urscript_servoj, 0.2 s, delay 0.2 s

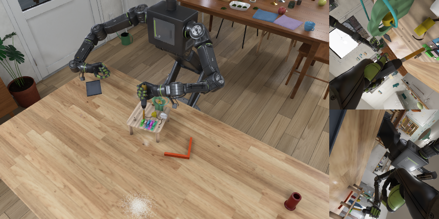R joints 68 42 -86 56 -18 101 -16, 474 -163 902, 16 98 -12, -99 16 -1, 0, tips 17 39 106, 19 51 108, 6 43 70, -10 41 62, -22 40 56. L joints 44 45 -27 88 111 -58 -146, 602 192 1009, 88 -45 -15, 48 85 22, 0, tips 65 -95 79, 21 -30 72, 5 -28 61, -11 -27 54, -27 -34 63. Torso joints 370. Base. Camera 1253 895 1890, -55 -43 -71, -60 80 -2
servoj([1.1823, 0.7375, -1.4957, 0.9748, -0.3076, 1.7662, -0.2833]) # right
rq_move(255) # right
set_thumb([0.017, 0.039, 0.106]) # right
set_index([0.019, 0.051, 0.108]) # right
set_middle([0.006, 0.043, 0.070]) # right
set_ring([-0.010, 0.041, 0.062]) # right
set_little([-0.022, 0.040, 0.056]) # right
servoj([0.7746, 0.7843, -0.4657, 1.5393, 1.9310, -1.0173, -2.5546]) # left
rq_move(255) # left
set_thumb([0.065, -0.095, 0.079]) # left
set_index([0.021, -0.030, 0.072]) # left
set_middle([0.005, -0.028, 0.061]) # left
set_ring([-0.011, -0.027, 0.054]) # left
set_little([-0.027, -0.034, 0.063]) # left
set_torso([0.370])
set_base([0.000, 0.000, 0.0000])

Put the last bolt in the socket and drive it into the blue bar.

servoj([1.1823, 0.7393, -1.4955, 0.9778, -0.3075, 1.7650, -0.2831]) # right
set_thumb([0.017, 0.040, 0.105]) # right
set_index([0.019, 0.051, 0.107]) # right
servoj([0.9183, 0.7168, -0.5169, 1.3147, 1.9636, -1.1596, -2.4528]) # left
set_thumb([0.064, -0.096, 0.080]) # left
set_index([0.021, -0.030, 0.068]) # left
set_middle([0.005, -0.030, 0.060]) # left
set_ring([-0.012, -0.028, 0.052]) # left
set_little([-0.027, -0.034, 0.061]) # left
set_base([0.000, 0.000, 0.0001])
